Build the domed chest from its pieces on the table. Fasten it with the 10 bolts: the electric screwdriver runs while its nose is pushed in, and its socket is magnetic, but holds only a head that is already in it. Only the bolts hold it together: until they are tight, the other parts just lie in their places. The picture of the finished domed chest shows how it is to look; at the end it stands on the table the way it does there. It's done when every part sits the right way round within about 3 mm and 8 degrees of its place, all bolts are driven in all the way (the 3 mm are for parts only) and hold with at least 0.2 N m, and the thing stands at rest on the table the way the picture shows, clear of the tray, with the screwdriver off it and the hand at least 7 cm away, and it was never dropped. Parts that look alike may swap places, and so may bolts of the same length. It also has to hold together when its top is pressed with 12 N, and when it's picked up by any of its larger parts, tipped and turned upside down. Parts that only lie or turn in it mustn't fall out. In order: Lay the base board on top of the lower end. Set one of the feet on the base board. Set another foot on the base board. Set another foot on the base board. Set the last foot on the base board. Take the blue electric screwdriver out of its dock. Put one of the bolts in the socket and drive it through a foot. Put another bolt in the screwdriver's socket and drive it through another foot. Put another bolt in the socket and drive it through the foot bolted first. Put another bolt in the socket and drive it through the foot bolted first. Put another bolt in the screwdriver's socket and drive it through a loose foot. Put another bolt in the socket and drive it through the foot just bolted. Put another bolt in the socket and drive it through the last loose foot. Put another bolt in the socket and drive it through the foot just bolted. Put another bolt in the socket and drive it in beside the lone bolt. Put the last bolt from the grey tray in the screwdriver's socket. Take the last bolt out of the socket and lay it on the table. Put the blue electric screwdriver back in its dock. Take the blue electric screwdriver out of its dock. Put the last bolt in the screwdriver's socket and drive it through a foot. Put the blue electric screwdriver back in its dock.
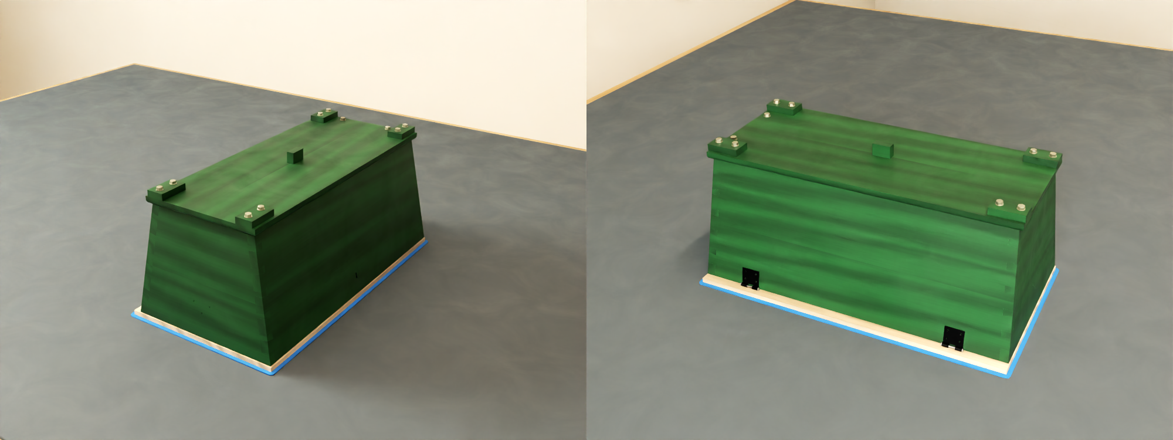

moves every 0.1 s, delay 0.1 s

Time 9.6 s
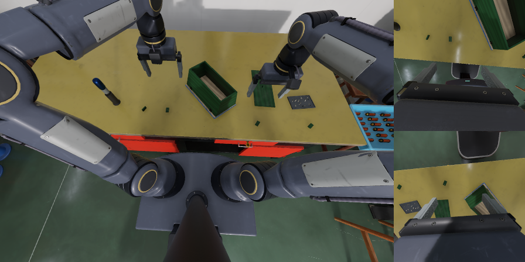C567 R567606334500600500400500507110e580530259 L471597352500600501600500494110e431531285

R500499499 L500499499
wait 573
B500500505
B500499516
L499500499 B500499531
B500499544
B499498555
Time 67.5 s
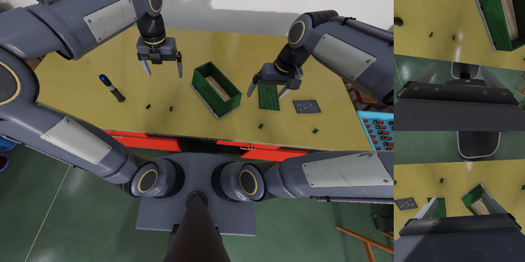C567 R565606335500600500400500505110e579530259 L469597352500600501600500495110e431531285

B499498564
B500498568
B500497572
B499497572
B499498567
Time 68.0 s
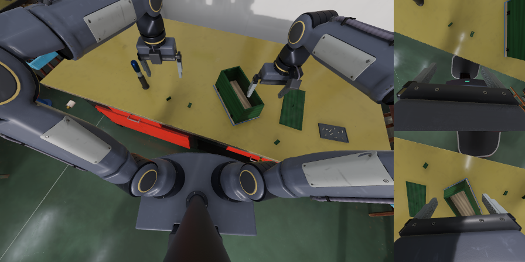C567 R558607332500600500400500503110e574530255 L461597347500600501600500498110e425531280

B500498559
B500499548
B500499536
B500499522
hold
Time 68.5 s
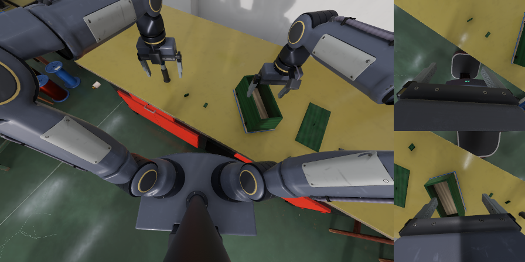C567 R560606331500600500400500504110e574530255 L463597347500600501600500496110e425531280

hold
hold
hold
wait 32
R503501499500499500500
R509503499500498500500
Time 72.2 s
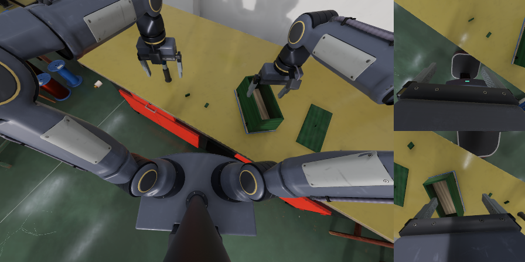C567 R560607331500600500400500505110e574530255 L464597348500600501600500495110e425531280

R518508499500495500500
R530514499500491500500
R539518499500489500460
R546521498500488500460
R547522498501488500460
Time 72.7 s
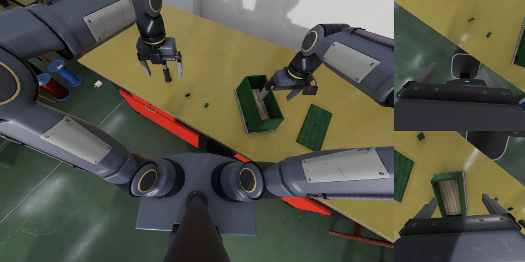C567 R575614330500600499400500491110e574531256 L464597348500600501600500495110e425531280

R549522498501487499500
R548521499500487499460
R547522500500487499460
R546521499500487499471
R547521498501487500500
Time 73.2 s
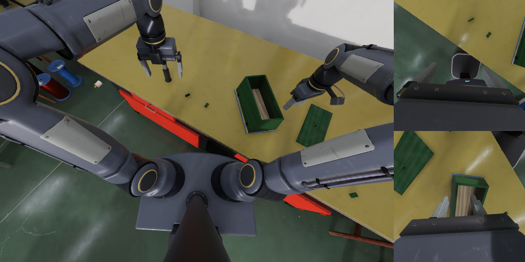C567 R602626330500600499406500467046e576532264 L464597348500600501600500495110e425531280

R547520498501487500500
R547521497500487499500
R546522498500487499500
R546523500501487499500
R546523500501487499500
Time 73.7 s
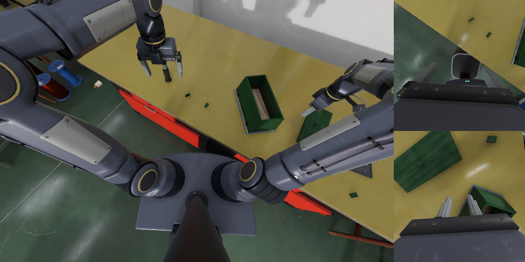C567 R628639329500600499417500445038e584539276 L464597348500600501600500495110e425531280

R545523499500487500500
R546524498500487500500
R546524498501488499500
R544526497501488499500
R540528498500488499500
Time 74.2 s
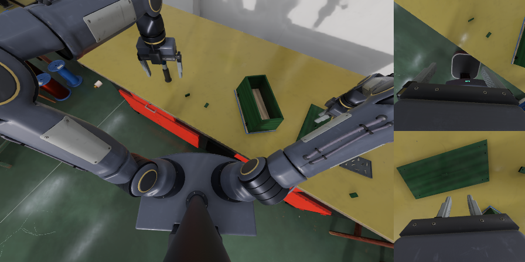C567 R654652329500600500432500426038e599553286 L464597348500600501600500495110e425531280

R533530499500490499500
R524530500501493500500
R515526500501496500500
R506517500
R500509500
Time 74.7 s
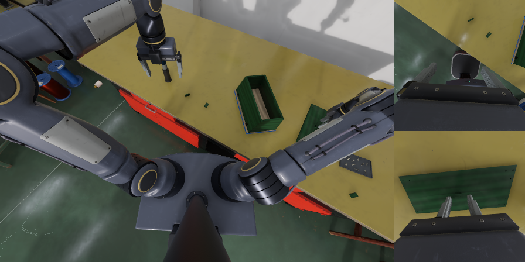C567 R668668328499600500443499418038e610571290 L464597348500600501600500495110e425531280

hold
hold
R499499500
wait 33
R499500499
R499501499
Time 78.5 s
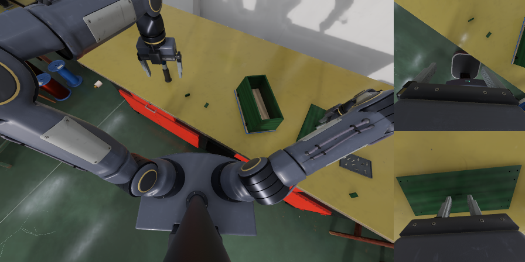C567 R668670329500600500443500418038e611573290 L464597348500600501600500495110e425531280

R499504500
R499506500
R500508499
R500509499
R499508499
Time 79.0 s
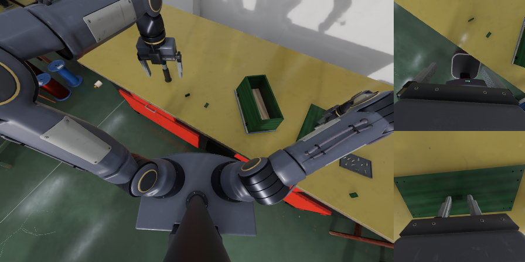C567 R668673329500600500443500418038e612574291 L464597348500600501600500495110e425531280

R499505499500500499462
hold
R499499499500500500500
R499499499
hold
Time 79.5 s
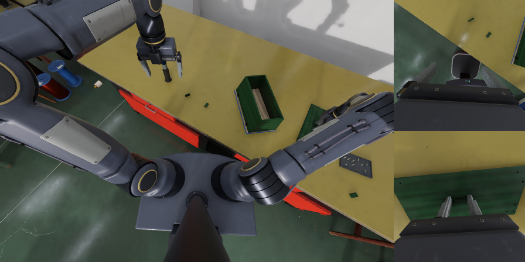C567 R668676329500600500443500418038e612576291 L464597348500600501600500495110e425531280

hold
hold
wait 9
R499498499
R499492499
R498484500500501500500
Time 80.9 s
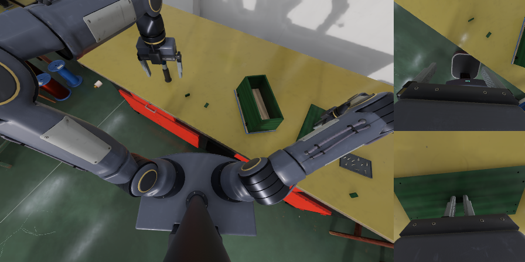C567 R668676328500600500443500418017e612576291 L464597348500600501600500495110e425531280

R495471501500503500500
R491460503500506500500
R486455505500511500500
R482454506500516500500
R478454508500519500500
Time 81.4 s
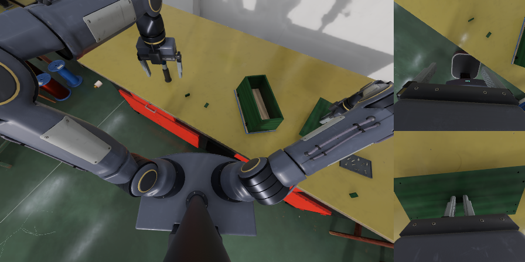C567 R663658330500600500433500426017e607566290 L464597348500600501600500495110e425531280

R474454510500521500500
R472457511500523500500
R470459512500526500500
R466468512500529501500
R461476514500533501500
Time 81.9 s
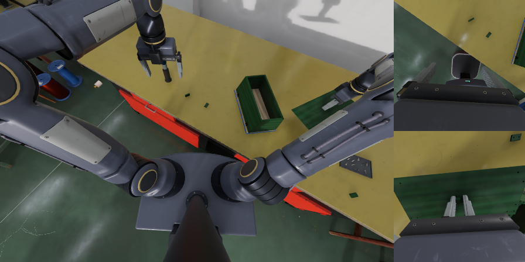C567 R649635337501600500407501463017e595551287 L464597348500600501600500495110e425531280

R456486516500538500500
R454493518500540500500
R452497518500542500500
R452498518500542500500
R451498518500541501500e476493509
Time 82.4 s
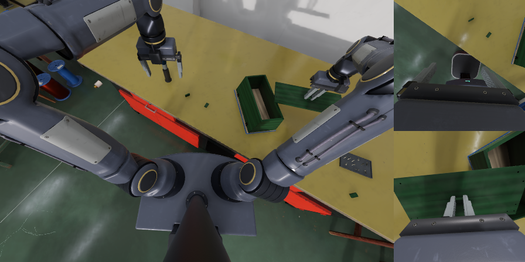C567 R625630346501600500407501536017e582542288 L464597348500600501600500495110e425531280

R452499518500541501500
R453500517500541500500
R454501516500541500500
R458506516500538500500
R464512514500533501500
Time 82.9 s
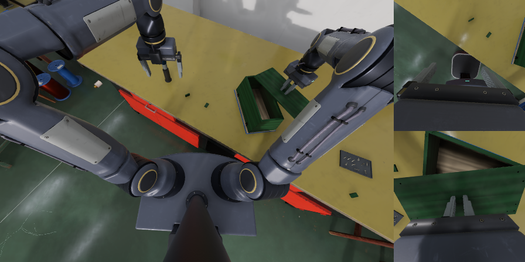C567 R599631357500600500459501591017e569539292 L464597348500600501600500495110e425531280

R475517510501523501500
R485518505501513500500
R494514501500506500500
R498508500
hold
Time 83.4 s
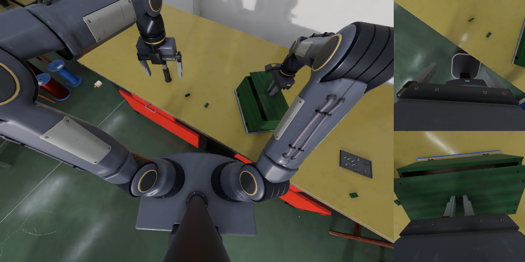C567 R590640361500600500489500599017e563541298 L464597348500600501600500495110e425531280

R500500499
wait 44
R499499499
R497500499
R495500499500501500500
R492501499
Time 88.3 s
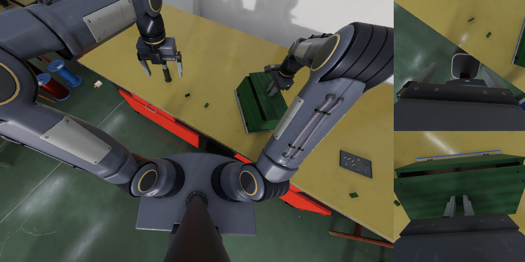C567 R589640361500600500489500599017e563541299 L464597348500600501600500495110e425531280

R490502498
R490503498
R492502499
R496502499500501501500
R498501499
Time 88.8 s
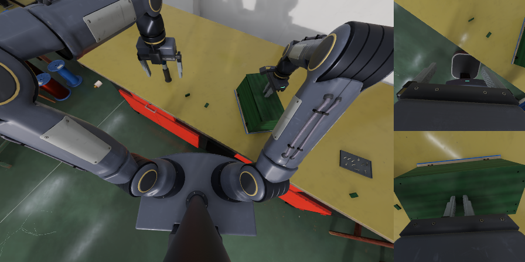C567 R585642361500600500490500599017e561541299 L464597348500600501600500495110e425531280

hold
hold
R499499499
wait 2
R500500499
hold
R500500499
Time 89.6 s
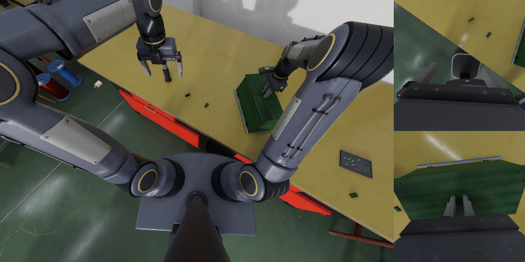C567 R584643361499600500490500600017e561541300 L464597348500600501600500495110e425531280

R500501499
hold
hold
R499501499
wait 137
L500500499
L501504502500499500500
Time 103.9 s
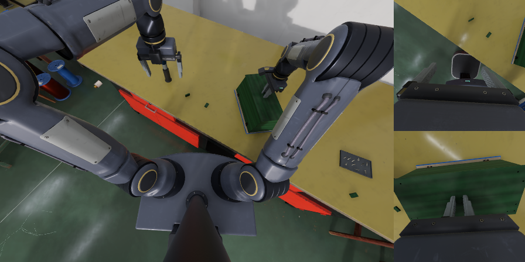C567 R584644361499600500490500600017e561542300 L464597348500600501600500495110e425531280

L502510506500497500500
L504520512500495500500
L507529517500493500460
L509535520500491500460
L510538523501490500460
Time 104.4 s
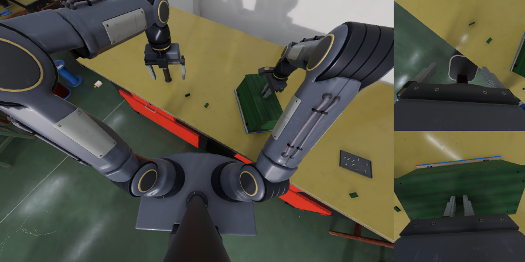C567 R584644361499600500490500600017e561542300 L467608354500600500600500504109e428532286

L510538524501490500460
L509538525501490500460
L508539526501491499469
L507541526501491499500
L508542526500490500500
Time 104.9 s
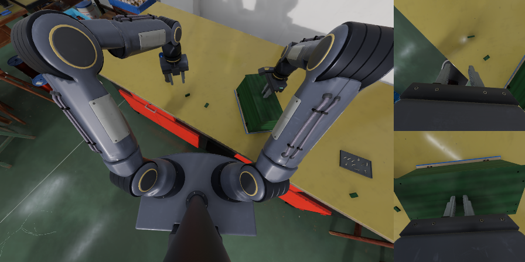C567 R584644361499600500490500600017e561541300 L471629368500600501597500522042e436539303

L508540524500490500500
L508541524501490500500
L508539523501490500500
L507539520501491500500
L506540517501493500500
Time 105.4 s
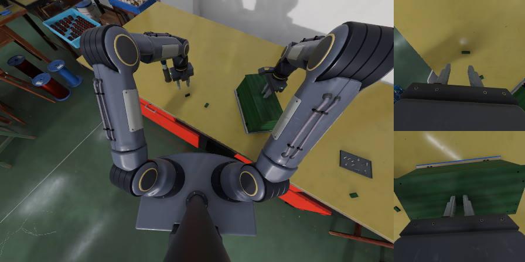C567 R584644361499600500490500600017e561541300 L476652382499600500592500540042e446552320

L505539513501495499500
L503532509501497499500
L501522504
L501512501
L500504500
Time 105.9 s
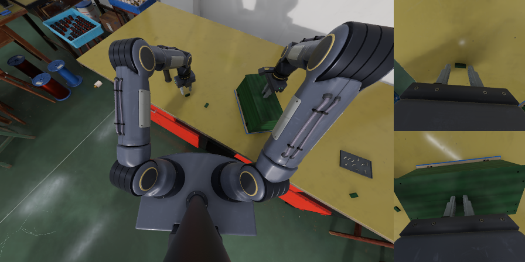C567 R584644360499600500490500600017e561541299 L478669387500600501589500546042e451564329

L500501499500500500500
hold
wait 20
L500500498
L501502498
L502503498
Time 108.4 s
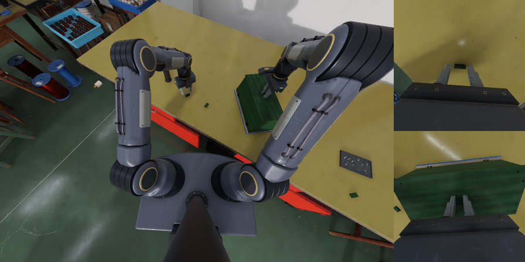C567 R584644361499600500490500600017e561541300 L478670387500600501589500546042e451565329

L502505497500501500500
L501507497
L501509498
L500510499
L500509500
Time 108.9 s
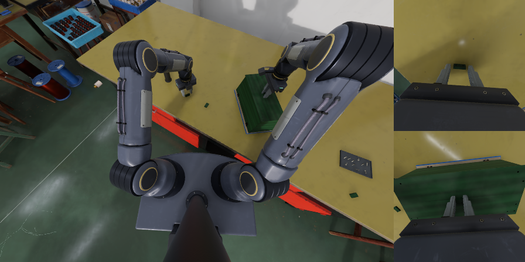C567 R584644361499600500490500600017e561541300 L479674386500600501589500545042e452567330

L500506500
L500503499500500500460
L500501498500500500460
L500500499500500500460
hold
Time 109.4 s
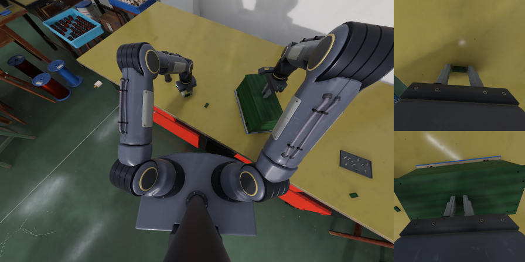C567 R584644361499600500490500600017e561541299 L479677386500600500589500546042e453569331

L500499499500500500490
L500499499501500500490
L500499499501500500490
L499499499500500500500
hold
